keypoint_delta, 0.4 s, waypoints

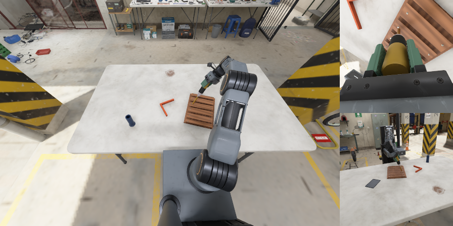R 257 571 624, -47 88 3, 79 41 45, 37. Base. Camera 773, 0 83 55, 100 0 0

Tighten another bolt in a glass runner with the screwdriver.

R484479484517511509504498501
